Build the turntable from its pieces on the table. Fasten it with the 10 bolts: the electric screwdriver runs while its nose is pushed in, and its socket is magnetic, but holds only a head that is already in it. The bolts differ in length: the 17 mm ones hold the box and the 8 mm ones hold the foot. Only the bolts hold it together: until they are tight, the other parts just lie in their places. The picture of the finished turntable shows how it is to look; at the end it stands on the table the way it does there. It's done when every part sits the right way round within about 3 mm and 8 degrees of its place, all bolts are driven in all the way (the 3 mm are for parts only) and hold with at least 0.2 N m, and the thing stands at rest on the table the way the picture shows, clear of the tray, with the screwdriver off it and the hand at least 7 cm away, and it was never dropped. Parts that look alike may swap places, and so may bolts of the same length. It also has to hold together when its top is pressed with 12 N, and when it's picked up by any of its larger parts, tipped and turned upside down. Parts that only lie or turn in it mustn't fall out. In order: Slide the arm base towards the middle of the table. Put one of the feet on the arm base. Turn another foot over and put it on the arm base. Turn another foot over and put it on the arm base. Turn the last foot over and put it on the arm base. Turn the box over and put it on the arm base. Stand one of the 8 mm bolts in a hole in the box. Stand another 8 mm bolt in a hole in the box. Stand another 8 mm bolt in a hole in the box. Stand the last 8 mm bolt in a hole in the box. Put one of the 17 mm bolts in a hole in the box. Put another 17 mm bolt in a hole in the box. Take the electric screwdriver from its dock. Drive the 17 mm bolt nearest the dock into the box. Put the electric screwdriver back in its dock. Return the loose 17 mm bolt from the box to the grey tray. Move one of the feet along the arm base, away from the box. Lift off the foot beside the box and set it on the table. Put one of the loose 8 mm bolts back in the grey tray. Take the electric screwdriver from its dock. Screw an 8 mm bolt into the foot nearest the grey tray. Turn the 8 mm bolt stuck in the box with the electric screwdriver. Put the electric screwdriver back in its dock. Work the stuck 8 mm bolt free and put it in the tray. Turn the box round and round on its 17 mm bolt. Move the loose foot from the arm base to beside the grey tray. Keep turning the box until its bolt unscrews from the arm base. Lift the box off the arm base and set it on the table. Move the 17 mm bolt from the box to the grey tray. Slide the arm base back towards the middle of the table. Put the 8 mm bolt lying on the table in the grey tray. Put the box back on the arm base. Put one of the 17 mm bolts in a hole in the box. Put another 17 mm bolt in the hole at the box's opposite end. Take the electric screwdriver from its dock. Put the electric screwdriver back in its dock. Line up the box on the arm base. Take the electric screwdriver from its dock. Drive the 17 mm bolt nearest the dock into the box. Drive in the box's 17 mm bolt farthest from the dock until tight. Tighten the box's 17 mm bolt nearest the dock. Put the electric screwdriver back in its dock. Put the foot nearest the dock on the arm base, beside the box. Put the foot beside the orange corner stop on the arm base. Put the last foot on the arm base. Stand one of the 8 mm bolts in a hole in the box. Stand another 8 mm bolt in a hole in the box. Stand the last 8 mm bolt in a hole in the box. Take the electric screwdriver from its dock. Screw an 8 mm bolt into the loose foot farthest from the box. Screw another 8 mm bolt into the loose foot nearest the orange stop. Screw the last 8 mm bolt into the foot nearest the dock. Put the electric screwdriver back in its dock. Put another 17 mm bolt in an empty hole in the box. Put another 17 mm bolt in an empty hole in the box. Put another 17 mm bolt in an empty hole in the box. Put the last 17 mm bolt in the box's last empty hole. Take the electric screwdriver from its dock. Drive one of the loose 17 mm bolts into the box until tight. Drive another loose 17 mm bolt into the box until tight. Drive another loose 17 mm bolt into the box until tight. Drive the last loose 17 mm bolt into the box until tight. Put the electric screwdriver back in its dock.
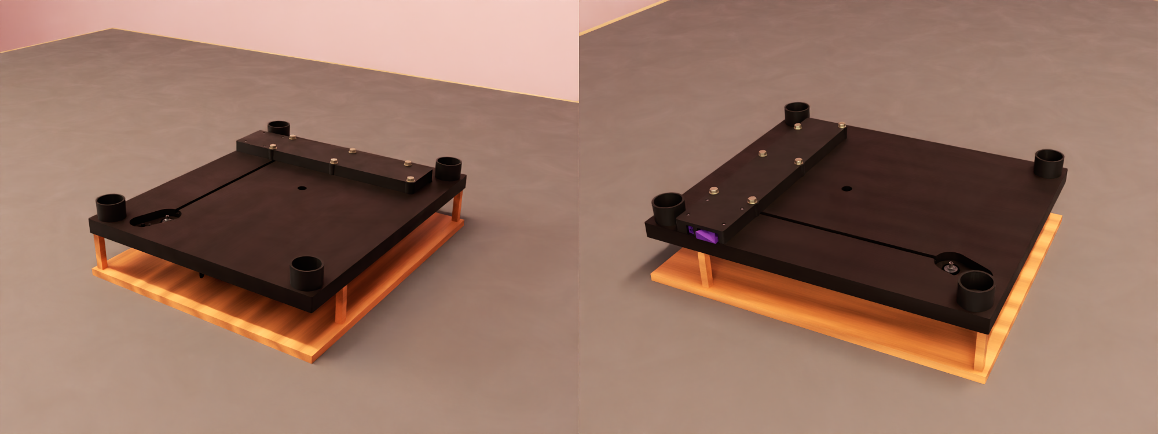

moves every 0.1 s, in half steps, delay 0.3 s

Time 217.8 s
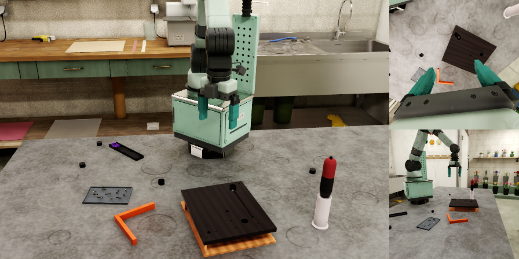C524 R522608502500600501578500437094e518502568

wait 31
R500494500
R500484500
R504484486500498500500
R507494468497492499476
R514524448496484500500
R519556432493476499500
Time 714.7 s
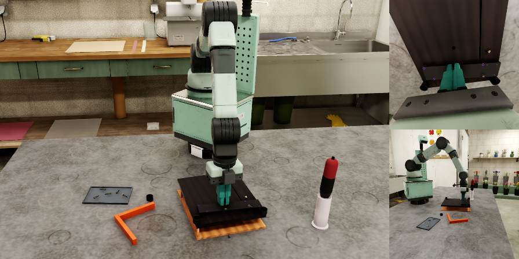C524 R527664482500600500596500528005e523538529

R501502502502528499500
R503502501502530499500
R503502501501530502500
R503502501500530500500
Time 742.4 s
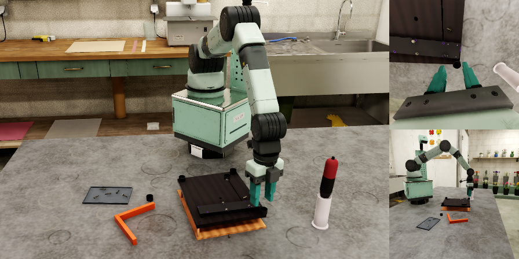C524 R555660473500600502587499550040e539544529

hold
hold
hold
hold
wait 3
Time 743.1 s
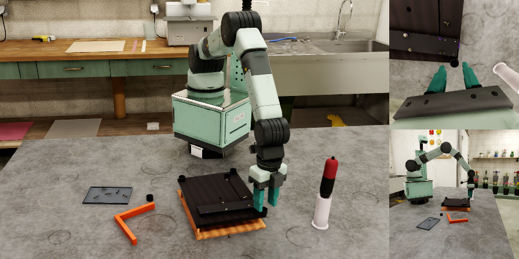C524 R556660473500600501587499550040e539545528

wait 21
R503508501500498500489
R504520503
R504526503
R503524501
R502518499
R500512500
R498506501
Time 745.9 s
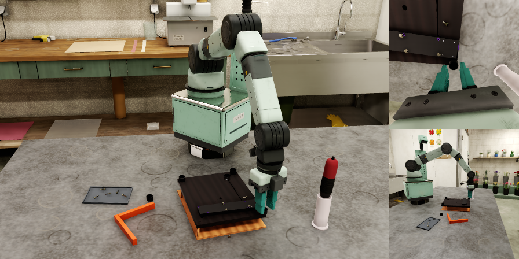C524 R556665473500600501586499551029e539548527

hold
hold
hold
R500500500500500500471
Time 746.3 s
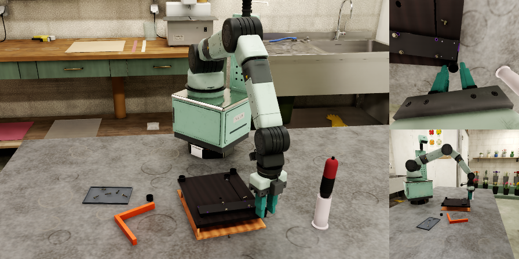C524 R556667473500600501586499551029e539549527

hold
hold
hold
hold
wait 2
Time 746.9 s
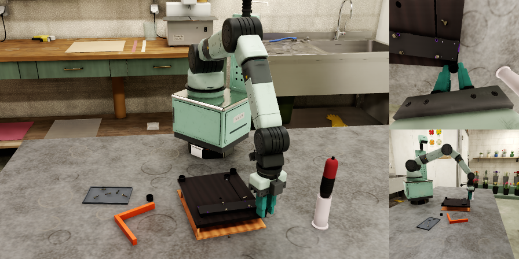C524 R556667473500600501586499551022e539549527

hold
hold
hold
hold
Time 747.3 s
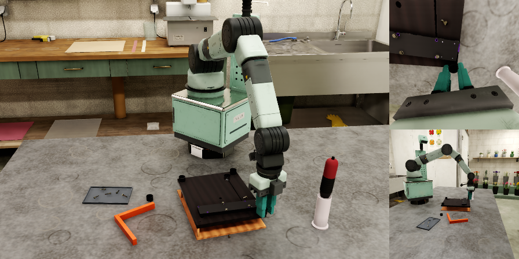C524 R556667473500600501586499551022e539549527

hold
hold
hold
hold
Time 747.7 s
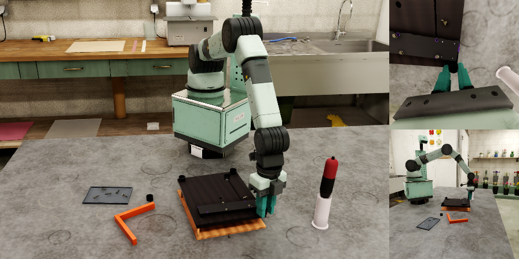C524 R556667473500600501586499551022e539549527

hold
hold
hold
hold
hold
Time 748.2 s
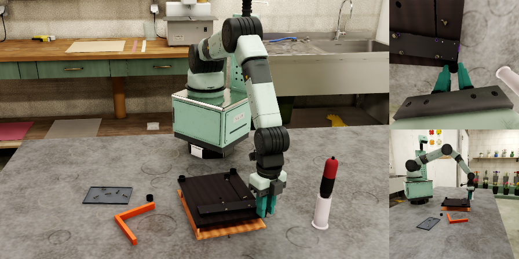C524 R556667473500600501586499551022e539549527

hold
hold
hold
hold
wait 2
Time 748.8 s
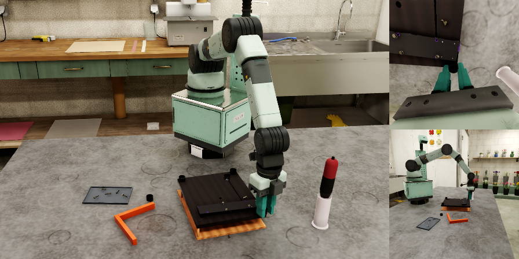C524 R556667473500600501586499551022e539549527

R500496500
R500488500
R500476500
R502458503500502500500
R508446514
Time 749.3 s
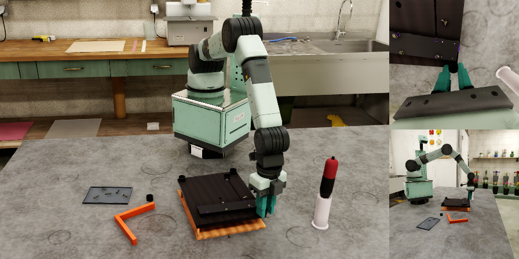C524 R556666473500600501586499551022e539548527

R520442535500504500500
R532454560501506502500
R539478577501506502500
R541508580500506500500
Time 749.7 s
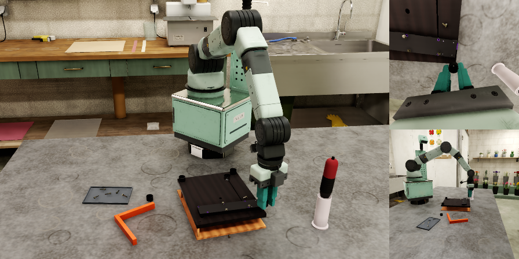C524 R557657475500600501587499550022e540540532

R535546570500506500500
R526574550500506500500
R514586529502506499500
R508582514
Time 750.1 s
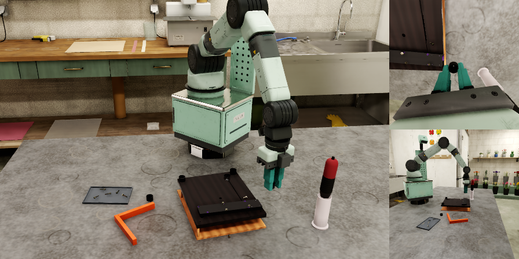C524 R565655490500600500589500546022e546534538

R503566505500504500500
R501544502
R501524502
hold
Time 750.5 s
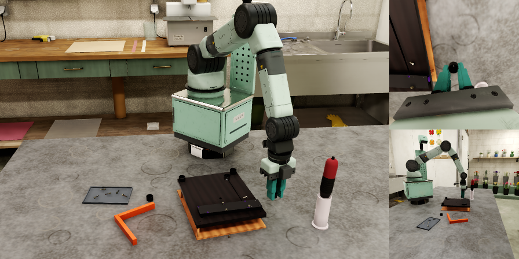C524 R568671496500600501590499543022e551544534

R500500500
hold
hold
hold
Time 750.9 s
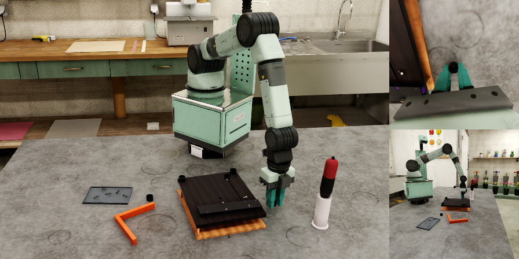C524 R568676496500600501591500542022e551546533

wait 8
R500506500
R499514498
R497518499
R498514501
R500510500
R500506500
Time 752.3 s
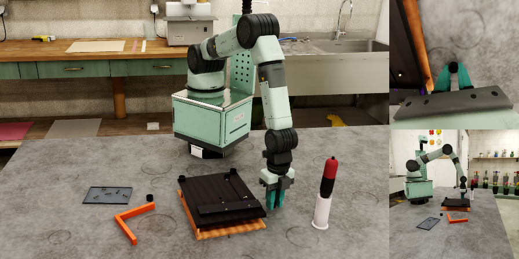C524 R567678496500600501591500542022e552548532

hold
R500502500
hold
hold
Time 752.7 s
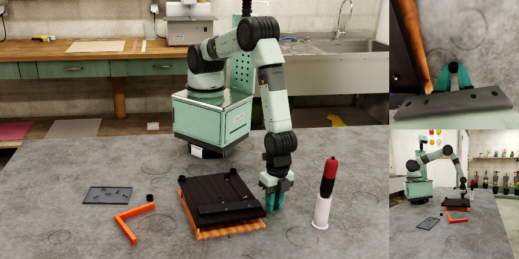C524 R567679496500600501591500542022e552549532

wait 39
R500500500
R500500500500500500515
R500500500500500500507
hold
hold
hold
hold
R500498500
R499496498
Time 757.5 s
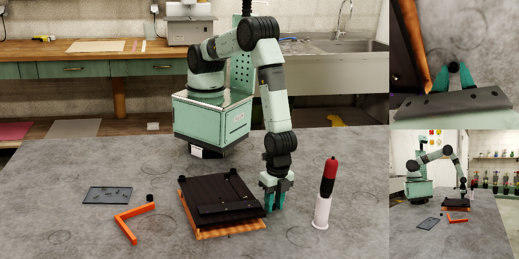C524 R567679496500600501591500542029e552549531

R499490498
R499484498
R500472500500496500500
R497456502500490504500
R493436499501478511496
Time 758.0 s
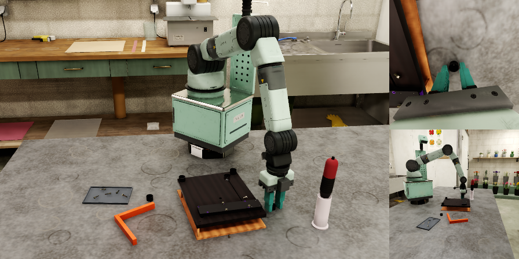C524 R567677496500600501591500542029e551547532

R486418499504462519500
R476410498507446524500
R457416497510438526500
R439438493516436528500
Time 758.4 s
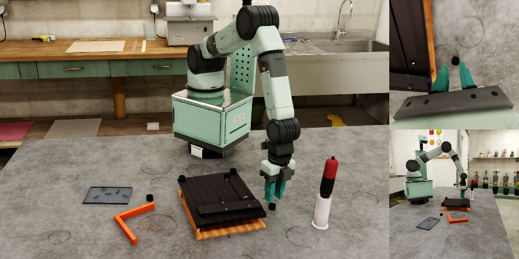C524 R565662496491600501580507560025e552539537

R423466493520438528500
R416496494525440527500
R423526493525446525500e500532475
R444544495521458518500
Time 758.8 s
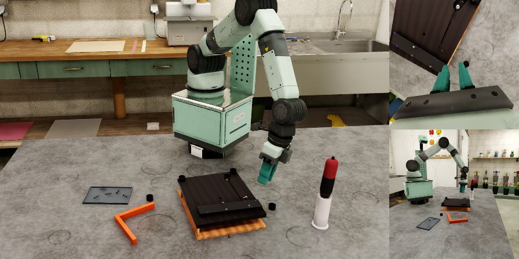C524 R554651494474596504549510587025e549532541

R470550496514472513500
R486542499508486507500
R497522499
hold
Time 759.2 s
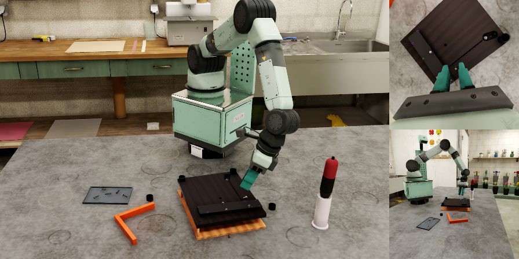C524 R542658493459591507519500598025e550540536

hold
hold
hold
hold
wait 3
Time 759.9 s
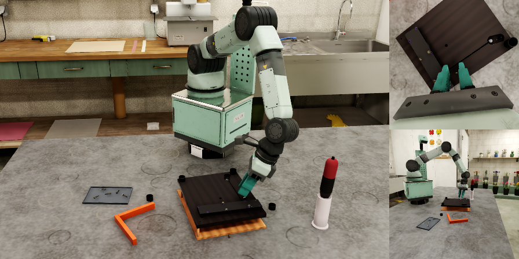C524 R542661493458591508517499599025e550542534

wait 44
R501506502500500500490
R504514503500504500500
R505520502500506500500
R504518500
R503514501
R500510500
R500506500
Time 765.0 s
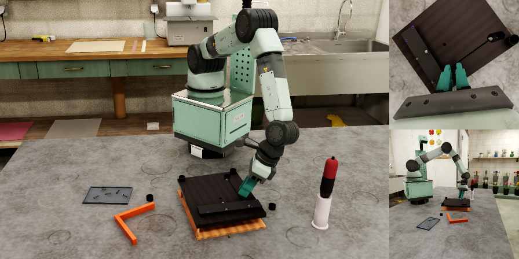C524 R542665494458591509520499598015e551545533

hold
R500500500500500500486
hold
hold
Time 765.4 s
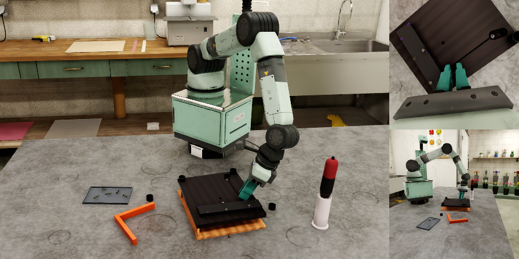C524 R543666494458591509520499598015e551546533

hold
hold
hold
hold
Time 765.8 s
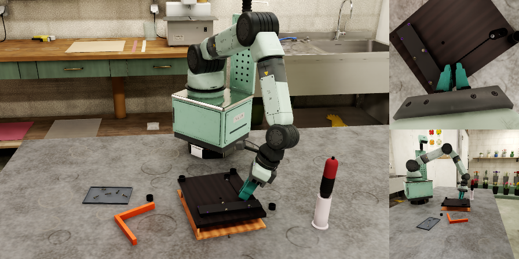C524 R543666494458591509520499598014e551546533

hold
hold
hold
hold
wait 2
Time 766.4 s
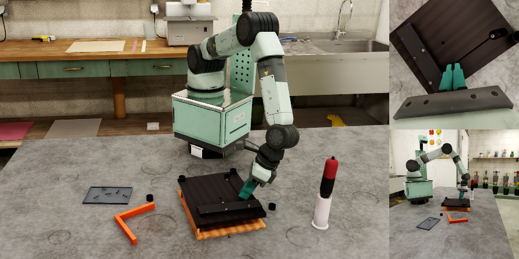C524 R543666494458591509520499598006e551546533

hold
hold
hold
hold
hold
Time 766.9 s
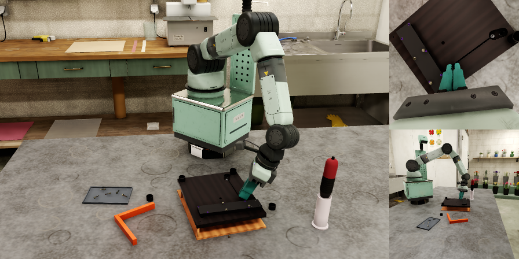C524 R543666494458591509520499598006e551546533

hold
hold
hold
hold
hold
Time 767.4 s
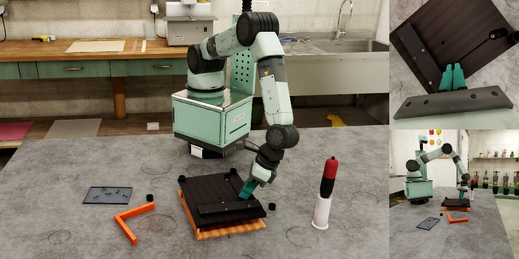C524 R543666494458591509520499598006e551546533

hold
hold
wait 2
R500494500
R500486500
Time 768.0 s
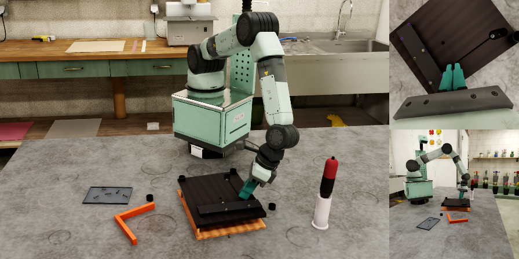C524 R543666494458591509520499598006e551546533

R488472502500502500500
R471458505
R440454508500504500500
R415458511500506500500
